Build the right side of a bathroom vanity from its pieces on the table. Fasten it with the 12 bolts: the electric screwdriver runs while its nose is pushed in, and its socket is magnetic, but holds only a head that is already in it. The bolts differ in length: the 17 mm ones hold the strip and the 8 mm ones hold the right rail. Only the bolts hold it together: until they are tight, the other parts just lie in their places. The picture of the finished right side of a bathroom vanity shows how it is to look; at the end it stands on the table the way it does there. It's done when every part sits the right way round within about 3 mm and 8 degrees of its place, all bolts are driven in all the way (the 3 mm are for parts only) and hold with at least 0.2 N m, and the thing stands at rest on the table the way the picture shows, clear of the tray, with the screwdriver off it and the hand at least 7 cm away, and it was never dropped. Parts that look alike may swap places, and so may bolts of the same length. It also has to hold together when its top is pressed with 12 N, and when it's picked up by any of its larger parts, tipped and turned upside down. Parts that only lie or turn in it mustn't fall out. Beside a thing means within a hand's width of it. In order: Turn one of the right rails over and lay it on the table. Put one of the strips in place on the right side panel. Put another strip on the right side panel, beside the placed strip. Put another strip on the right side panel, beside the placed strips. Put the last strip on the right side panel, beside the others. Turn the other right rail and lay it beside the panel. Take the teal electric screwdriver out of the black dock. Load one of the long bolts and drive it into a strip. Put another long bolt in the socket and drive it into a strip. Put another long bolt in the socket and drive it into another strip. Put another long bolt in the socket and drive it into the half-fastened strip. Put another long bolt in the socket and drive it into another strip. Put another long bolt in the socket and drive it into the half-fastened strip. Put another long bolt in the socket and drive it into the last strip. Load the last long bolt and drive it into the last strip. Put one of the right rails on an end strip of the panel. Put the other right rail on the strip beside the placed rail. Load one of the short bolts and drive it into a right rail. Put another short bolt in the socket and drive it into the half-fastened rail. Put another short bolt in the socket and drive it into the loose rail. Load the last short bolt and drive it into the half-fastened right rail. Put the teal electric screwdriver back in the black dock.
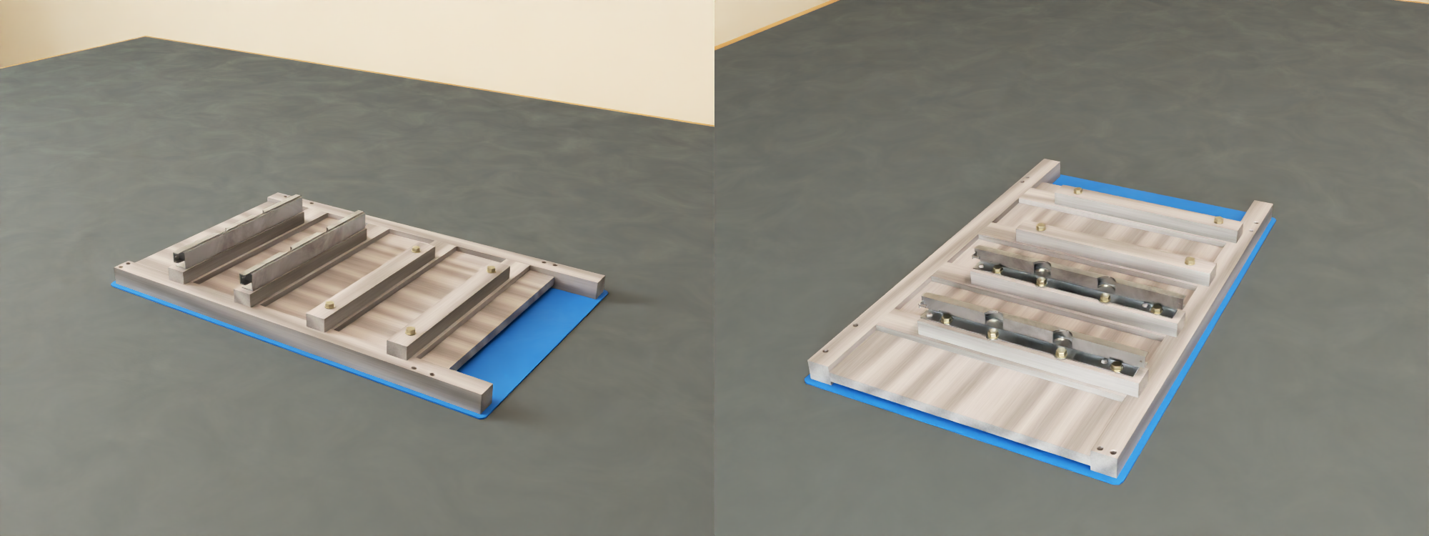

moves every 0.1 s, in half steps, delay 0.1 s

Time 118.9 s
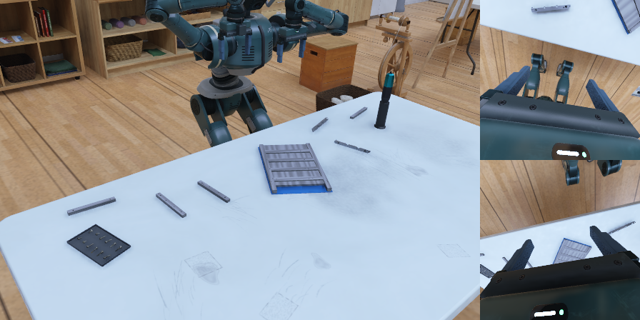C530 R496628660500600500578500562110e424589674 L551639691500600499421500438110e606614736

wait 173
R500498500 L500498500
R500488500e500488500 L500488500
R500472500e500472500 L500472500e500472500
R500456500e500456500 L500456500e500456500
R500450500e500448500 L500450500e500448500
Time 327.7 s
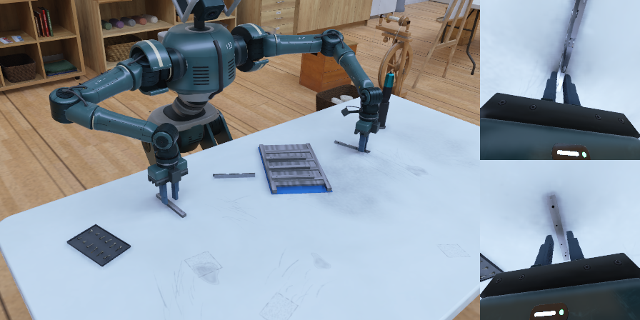C530 R450700526500600500574500567027e378630542 L621704621501600500557499582013e590620684

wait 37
R500502500
R500510500
R501516502
R500518500501502502500
R499514498
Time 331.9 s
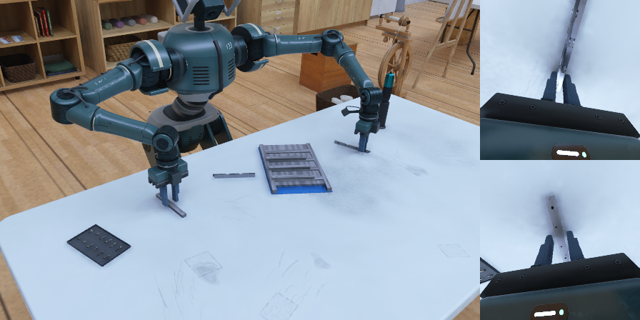C530 R450702526500600500574500567027e378631542 L621704621501600500557499582013e590620684

R499510498500500500500
R500506500
hold
hold
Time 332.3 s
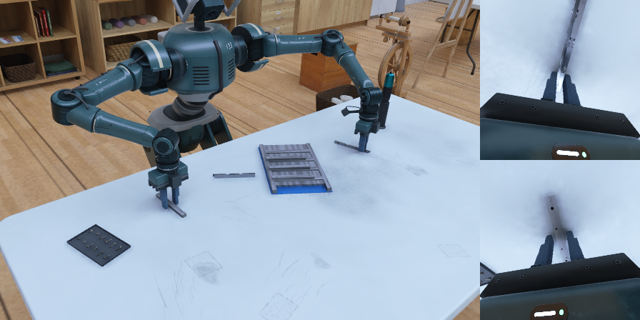C530 R450704526500600500575500567027e379631542 L621704621501600500557499582013e590620684

R500500500500500500473
hold
hold
hold
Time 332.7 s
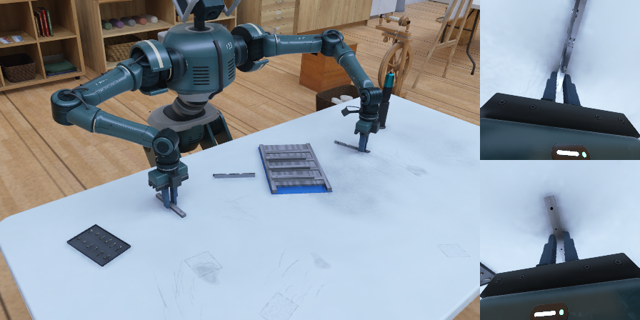C530 R450704526500600500575500567014e379631542 L621704621501600500557499582013e590620684

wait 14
R500492500
R500480500
R503462501
R505446501500502500500
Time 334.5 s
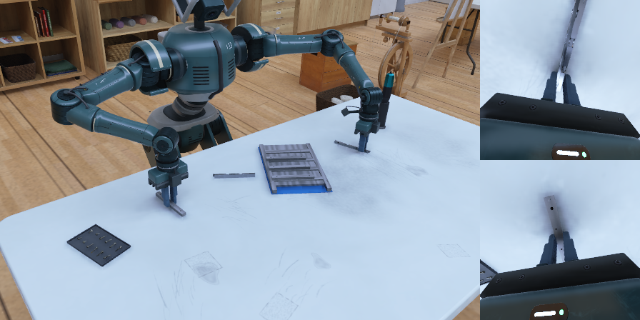C530 R450702526500600500574500567014e378631542 L621704621501600500557499582013e590620684

R517450513500512500500
R533466527500522500500
R547480539500530500500e537498476
R554486547500536500500
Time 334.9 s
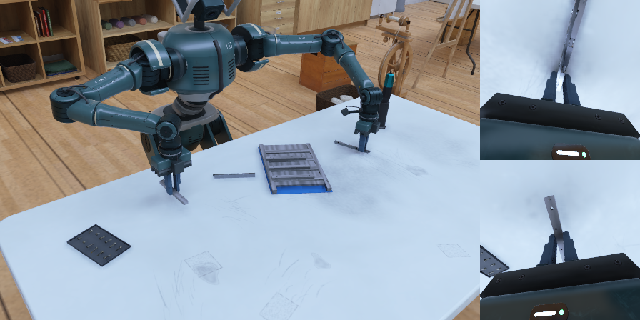C530 R454693529500600500580500560014e380630541 L621704621501600500557499582013e590620684

R557490552500538500500
R556492555500538500500
R556492555500538500500
R557492552502540499500
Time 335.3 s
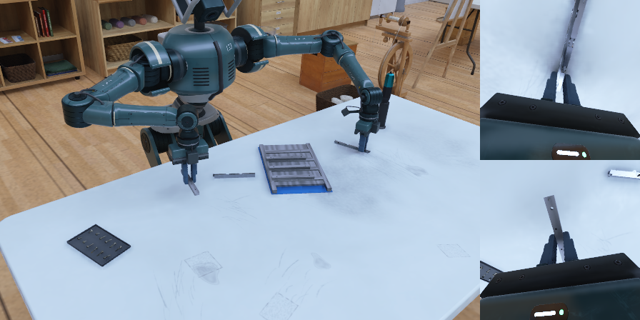C530 R465691539500600499593501537014e391631535 L621704621501600500557499582013e590620684

R556490550502540499500
R556488550500540500500
R557490552500538500500
R557494552502538499500
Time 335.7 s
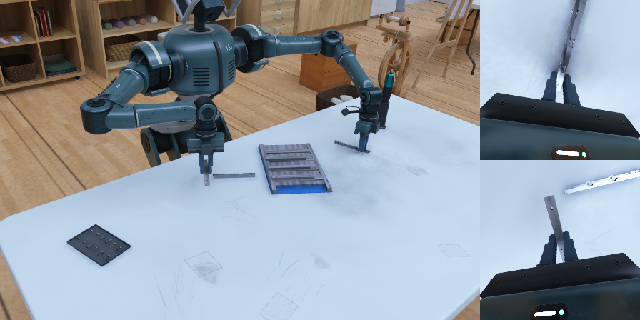C530 R477688550500600500600500508014e405633530 L621704621501600500557499582013e590620684

R557496552502540499500
R557494552499540498500
R556494550499540498500
R556496550500538500500
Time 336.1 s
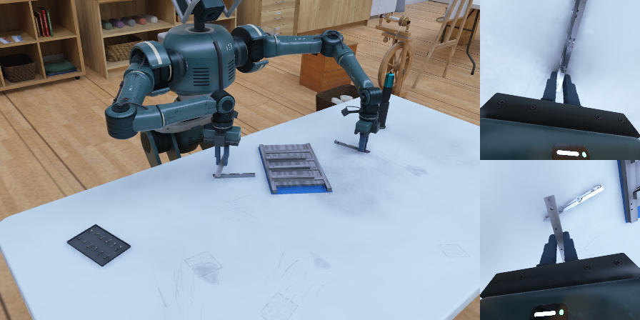C530 R491687563500600500597500476014e427635528 L621704621501600500557499582013e590620684

R556498550500538500500
R555498553500538500500
R556498555502540499500
R558500554502540499500
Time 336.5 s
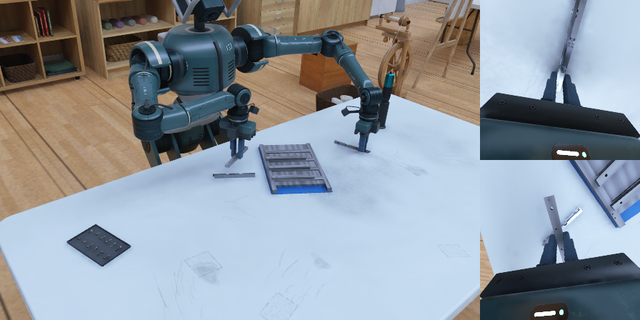C530 R501686573500600500588500453014e440637530 L621704621501600500557499582013e590620684

R559502551499538498500
R559502551499538498500
R559504551500540500500
R557504552502540499500
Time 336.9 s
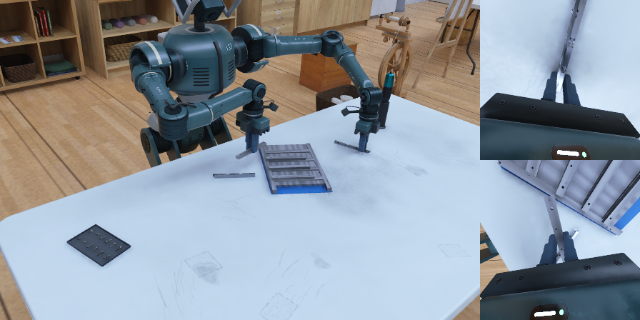C530 R514686584500600500571500430014e457638536 L621704621501600500557499582013e590620684

R555506553501538497500
R554506551499538498500
R556506550500538500500
R556506550500538500500
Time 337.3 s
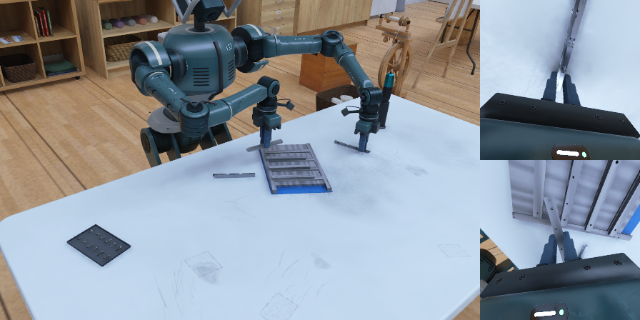C530 R526688595501600500548500412014e470640545 L621704621501600500557499582013e590620684

R556512550501538497500
R552516548501536497500
R542526538500530500500
R532538530500522500500
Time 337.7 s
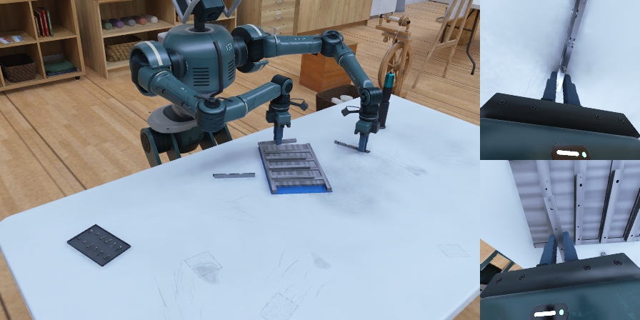C530 R538690606501600501522500402014e481641556 L621704621501600500557499582013e590620684

R519540516499512498500
R508532509
R502522503502502499500
R501512502
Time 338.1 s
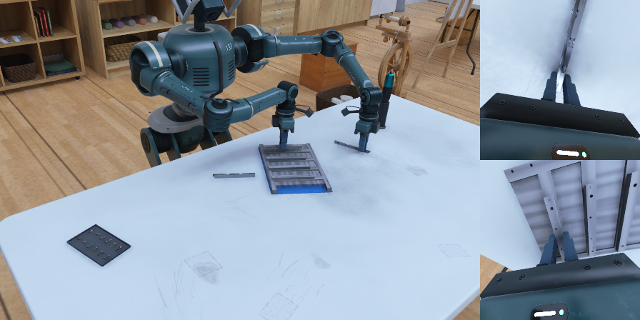C530 R542698611501600500511500401014e485644562 L621704621501600500557499582013e590620684

R500504500500500500500
hold
R500500500
hold
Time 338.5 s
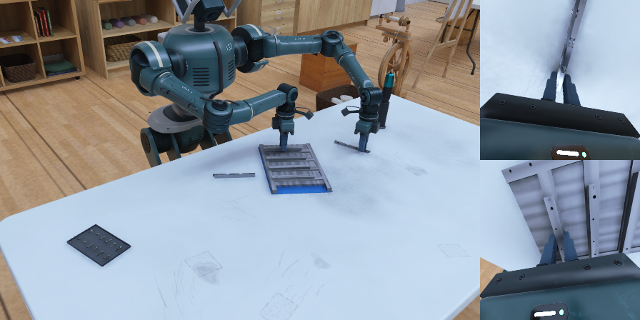C530 R542699611501600500511500401014e484645562 L621704621501600500557499582013e590620684

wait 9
R502502499
R502504499
R500508500
R500510500
R500508500
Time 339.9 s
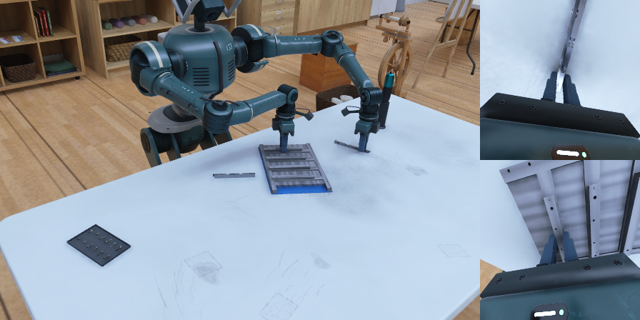C530 R542701611501600500511500401014e484646563 L621704621501600500557499582013e590620684

hold
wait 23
R500504500500500500514
R500504500500500500510
hold
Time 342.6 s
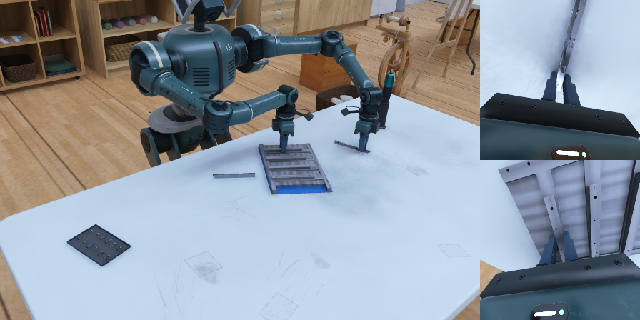C530 R542701611501600500511500401023e484646563 L621704621501600500557499582013e590620684

hold
R500494500 L500494500
R500484500 L500484500
R499472498 L500468500e499482505
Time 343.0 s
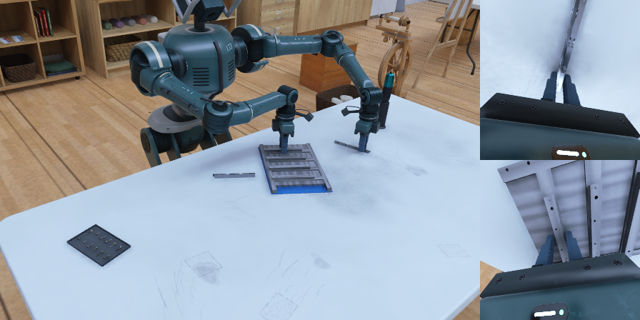C530 R542701611501600500511500401024e484646563 L621704621501600500557499582013e590620684

R498460497503500501500 L497450499500502500500
R494456487509502499500e488492479 L489446497500508500500
R487462471521504499500 L475460489498518501500
R482466455531506498500 L464474482496526500500
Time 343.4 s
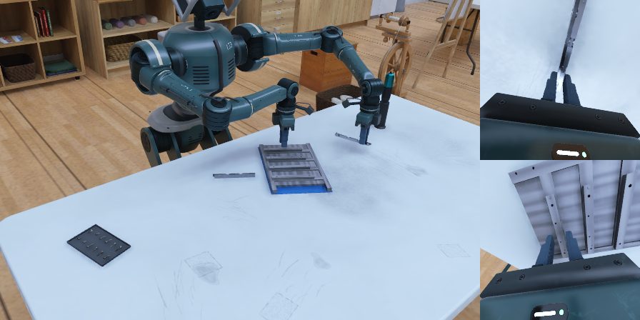C530 R542693610501600503510503401024e484643560 L620694621501600500559499581013e590617687

R479468445536508497500 L453482477494532501500
R477468442536508497503 L449484477494536501500
R477468442537508499500 L449486477493538500500
R478468443538506498494 L449486477493538500500e499490505
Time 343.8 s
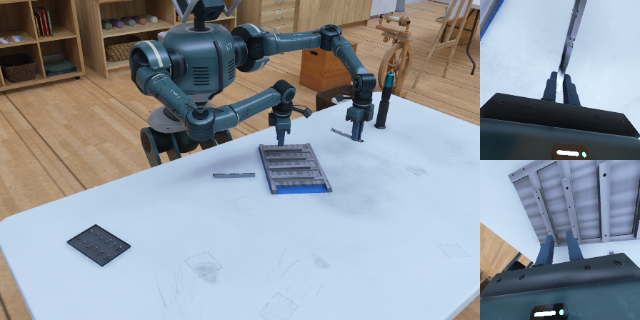C530 R538686599504596527505527404027e471646548 L611690616500600496576502566013e589616689

R476470444539506500500 L449488477493538500500
R476472444538506501500 L449488477492536498500
R479476445538506501500 L449490477492536498500
R479476445538506501500 L449488477493538497500
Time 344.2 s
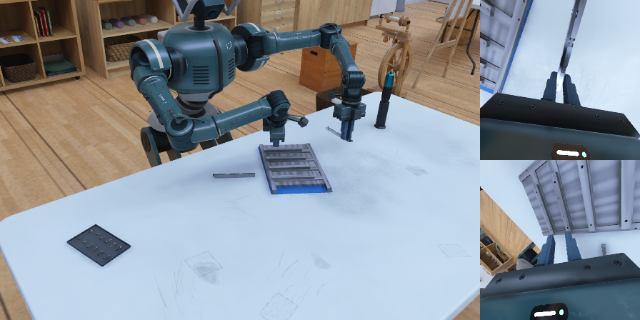C530 R532679586507585553501553415021e458650541 L599687611500600490591504542013e589615689

R477474442538506501500 L448488475493538497500
R475474443536506502500 L448486475493536497500
R476478444537506503500 L446488476492536495500
R478484452536504502500 L446488476492538495500e500490488
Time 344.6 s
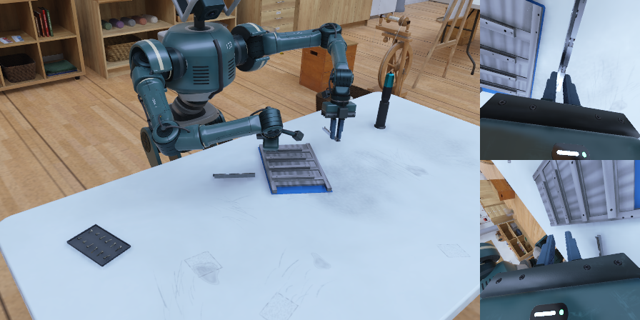C530 R527674574509567574498574433021e450653539 L588684606499599486599503515013e589614688

R482490466529502501500 L449490477492538495500
R486496485522502501500 L451490476492536495500
R493502504513502502500 L449488477492536495500
R497508511505500501500 L446488476491536494500
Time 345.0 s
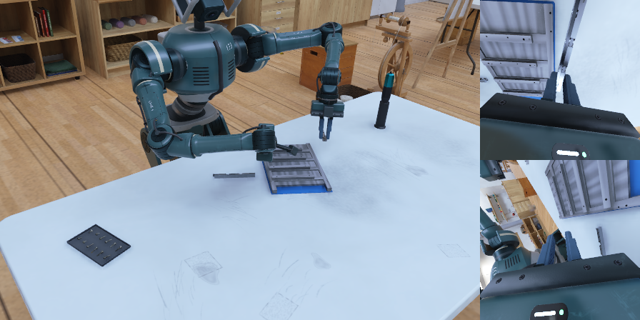C530 R523671567511549586496587451021e447656539 L577682601499598480599499488013e589612685

R500508512503500501500 L446488476491536494500
R501506506 L447490478491536494500e501486474
Re502504503 L449492477492536491500
L449492477492536491500
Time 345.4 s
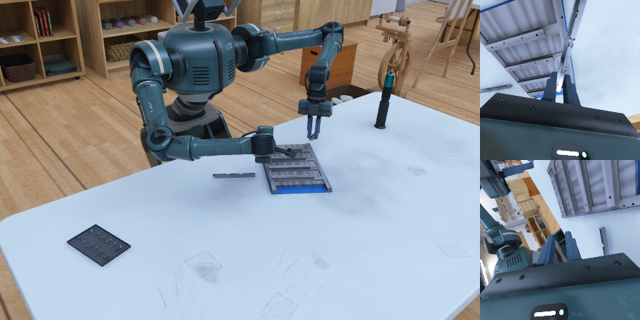C530 R523672569511547588495589454021e446658539 L565679596498597475592492462013e589611680

L449494477492536491500
L448492475490536492500
L446494476492536491500e495486461
L446492476492536491500
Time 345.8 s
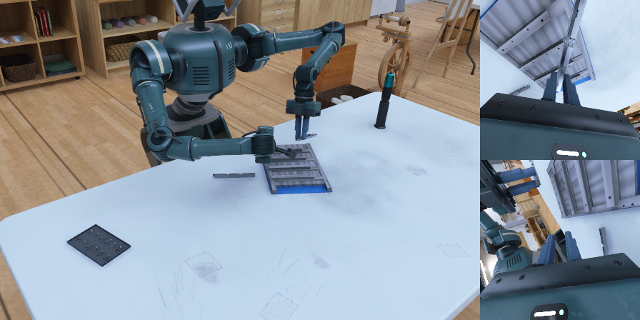C530 R523673569511547588495588454021e446658540 L553678591497595470578483439013e589609673

L446490476491536489500
L448490475491534489500
L448492475491534489500
L447494474492534486500
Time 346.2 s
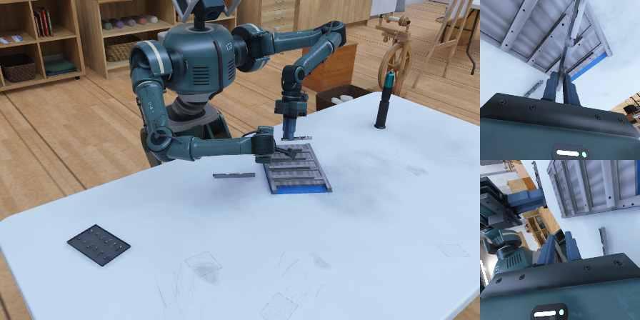C530 R523673569511547588495588453021e446659540 L540676585496593464555472421013e587606662

L448496475492534486500e485484448
L449496477492534486500
L450494479490534487500
L449494477492534486500
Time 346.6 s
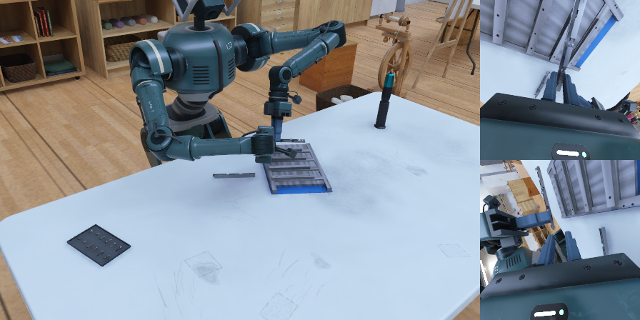C530 R523672569511547588495588453021e446658540 L530675581496592460533464413013e585604653

L451494476492534486500
L451494476492534486500
L454496479492530486500
L462498483493524488500e476486463
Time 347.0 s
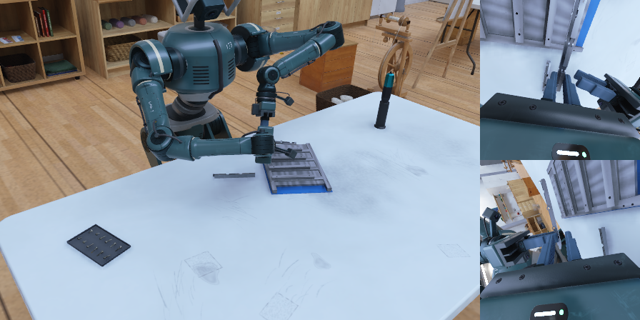C530 R523673569511547588495588454021e446658540 L519674576495590456506456410013e580603644

L471498487495518491500
L481498493496512493500
L491498496498508497500
hold
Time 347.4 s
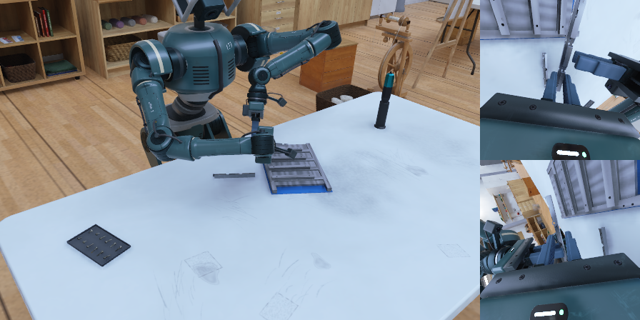C530 R523673569511547588495588454021e446658540 L512674573495588453490453412013e576600637

L499500498
L500500500
hold
hold
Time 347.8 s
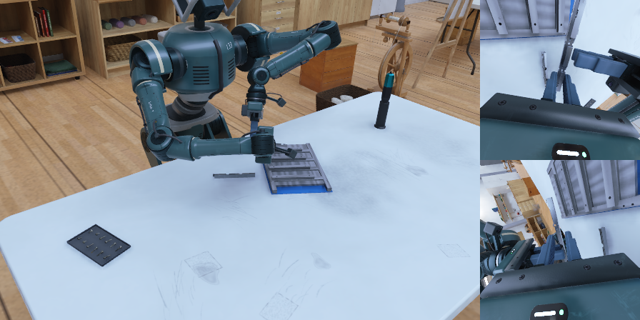C530 R523673569511547588495588454021e446658540 L512673573494588453489453413013e576601637

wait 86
R499500503
R500500507502500499500
R500502512
R501504513
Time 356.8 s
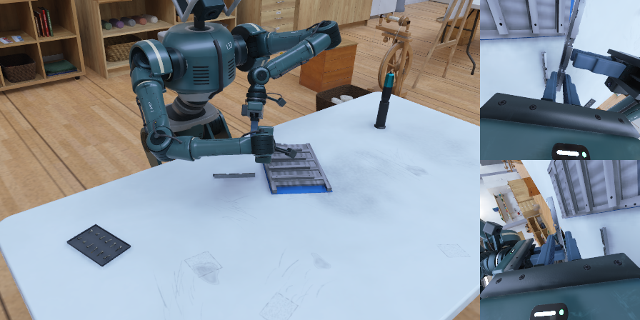C530 R523673570511546588495589454021e446659540 L512673573494588453489453413013e576600637

R501506513
R502506511
R502504508
hold
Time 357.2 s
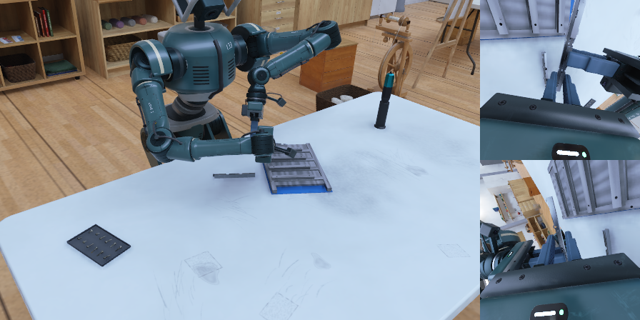C530 R524674572511546588495589454021e446660540 L512673573494588453489453413013e576601637

R499502503
R498502501500500500479
R500502500
hold
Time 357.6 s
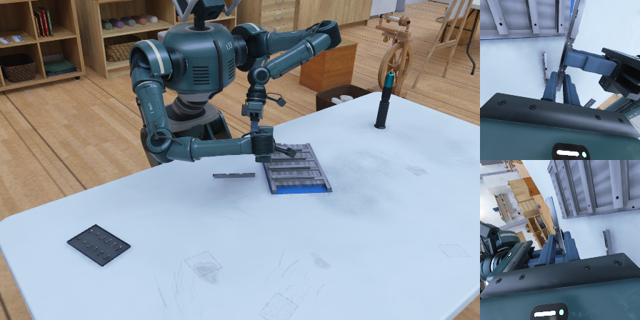C530 R524674573511546588495589454009e446660541 L512673573494588453489453413013e576600637

hold
hold
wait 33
L500500500499500498517
hold
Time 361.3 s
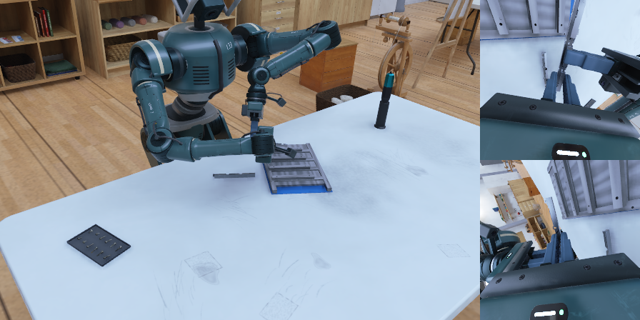C530 R524674573511546588495589454006e446660541 L512673573494588453489453413013e576600637

hold
hold
hold
hold
L499496503
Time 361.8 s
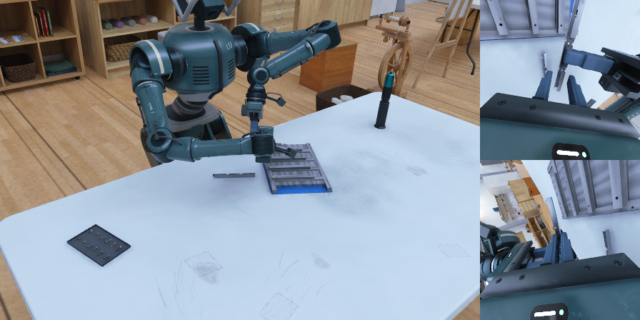C530 R524674573511546588495589454006e446660541 L512673573495588453489452413030e576600637

L500488507
L504476514501500502528
L508464521
R500500500498500501500 L523458530501496502500
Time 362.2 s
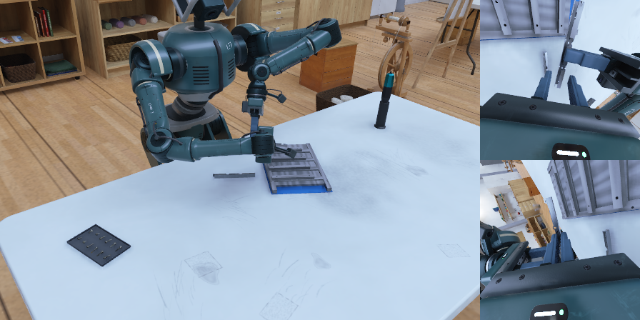C530 R524674573511546588495589454006e446660541 L513670575494588453489453413037e576599639

R500502496496500500500 L548464541504492502500
R502506487487498498500 L569470549508490505500
R503510475476498498500 L583472557510490505500e532500611
R502514464469496500500 L588470561510488505500
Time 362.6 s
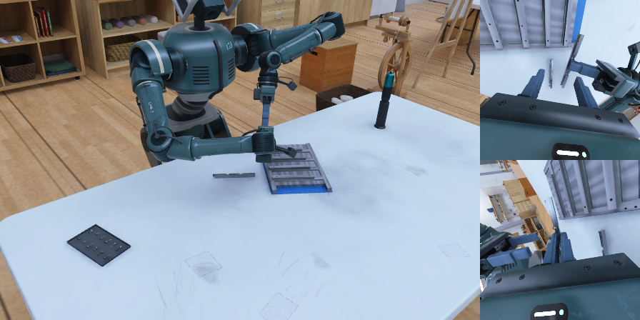C530 R524675571510552585496586448006e446659540 L524662584495590456495455411058e582596654

R500516461467496499500 L591472566511486503500
R500518458464496498500 L591474566511486503500
R499520456461494498500 L589474566511488503500
R499520456462494499500 L587474562511486503500e495528601
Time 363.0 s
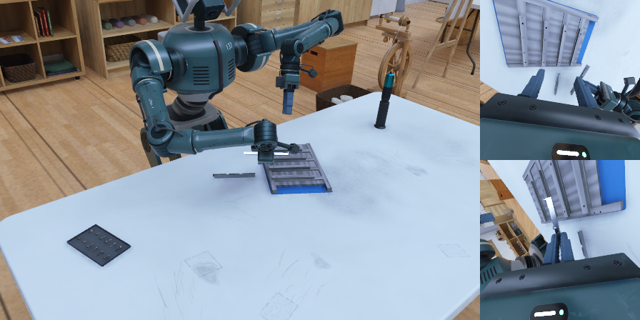C530 R524679562509571569498570428006e447653537 L543656598496592462505462408058e587600680

R500520458463494501500 L588474561511486503500
R501520460463494501500 L589474563511486503500
R503520458462494499500 L591476566511486503500
R502522457463494501500 L591480566511486503500
